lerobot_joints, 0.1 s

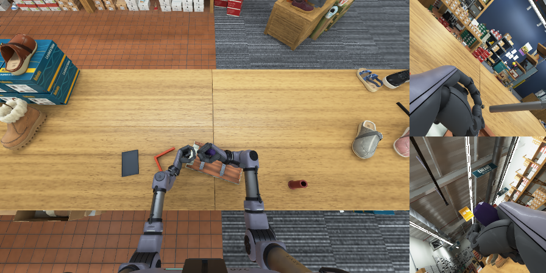R joints -2 -5 93 110 -87 -18, 343 33 1054, -52 83 18, 79 39 48, 0, tips 35 64 102, 21 39 66, 5 38 66, -11 34 62, -26 31 59. L joints -14 -4 91 86 -32 -8, 434 48 857, 33 -93 -16, -93 -35 9, 0, tips 16 -40 107, 21 -50 109, 5 -44 66, -12 -42 58, -27 -39 53. Torso joints 558. Base. Head 0 69. Camera 216 0 1645, 36 0 -93, 0 -100 0
{"right_j1.pos": -2.2, "right_j2.pos": -5.4, "right_j3.pos": 93.2, "right_j4.pos": 110.5, "right_j5.pos": -86.9, "right_j6.pos": -18.1, "right_grip.pos": 0, "right_thumb_x.pos": 34.9, "right_thumb_y.pos": 64.2, "right_thumb_z.pos": 102.4, "right_index_x.pos": 21.3, "right_index_y.pos": 39.2, "right_index_z.pos": 66.2, "right_middle_x.pos": 5.0, "right_middle_y.pos": 38.0, "right_middle_z.pos": 66.2, "right_ring_x.pos": -10.8, "right_ring_y.pos": 33.7, "right_ring_z.pos": 62.2, "right_little_x.pos": -25.7, "right_little_y.pos": 31.3, "right_little_z.pos": 59.0, "left_j1.pos": -13.6, "left_j2.pos": -4.3, "left_j3.pos": 91.2, "left_j4.pos": 85.7, "left_j5.pos": -32.3, "left_j6.pos": -8.1, "left_grip.pos": 0, "left_thumb_x.pos": 15.5, "left_thumb_y.pos": -39.7, "left_thumb_z.pos": 107.2, "left_index_x.pos": 21.2, "left_index_y.pos": -50.5, "left_index_z.pos": 108.6, "left_middle_x.pos": 5.0, "left_middle_y.pos": -43.9, "left_middle_z.pos": 65.8, "left_ring_x.pos": -11.6, "left_ring_y.pos": -41.7, "left_ring_z.pos": 58.1, "left_little_x.pos": -27.5, "left_little_y.pos": -39.1, "left_little_z.pos": 52.6, "t1.pos": 557.9, "forward.pos": 0.0, "left.pos": 0.0, "turn_left.pos": 0.0, "pan.pos": 0.0, "tilt.pos": 68.7}

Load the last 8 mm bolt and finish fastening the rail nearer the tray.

{"right_j1.pos": -2.2, "right_j2.pos": -5.4, "right_j3.pos": 93.4, "right_j4.pos": 110.3, "right_j5.pos": -86.8, "right_j6.pos": -18.2, "right_grip.pos": 0, "right_thumb_x.pos": 34.5, "right_thumb_y.pos": 65.3, "right_thumb_z.pos": 101.6, "right_index_x.pos": 19.3, "right_index_y.pos": 46.2, "right_index_z.pos": 58.2, "right_middle_x.pos": 9.0, "right_middle_y.pos": 47.0, "right_middle_z.pos": 57.3, "right_ring_x.pos": -7.8, "right_ring_y.pos": 41.7, "right_ring_z.pos": 54.1, "right_little_x.pos": -24.7, "right_little_y.pos": 41.4, "right_little_z.pos": 46.7, "left_j1.pos": -13.7, "left_j2.pos": -5.4, "left_j3.pos": 91.1, "left_j4.pos": 84.9, "left_j5.pos": -32.5, "left_j6.pos": -8.4, "left_grip.pos": 0, "left_thumb_x.pos": 16.6, "left_thumb_y.pos": -41.2, "left_thumb_z.pos": 106.9, "left_index_x.pos": 21.2, "left_index_y.pos": -48.2, "left_index_z.pos": 107.1, "left_middle_x.pos": 5.0, "left_middle_y.pos": -43.9, "left_middle_z.pos": 65.7, "left_ring_x.pos": -11.5, "left_ring_y.pos": -41.5, "left_ring_z.pos": 58.5, "left_little_x.pos": -27.2, "left_little_y.pos": -38.7, "left_little_z.pos": 53.1, "t1.pos": 558.0, "forward.pos": -0.2, "left.pos": 0.2, "turn_left.pos": 0.0, "pan.pos": 0.0, "tilt.pos": 68.7}
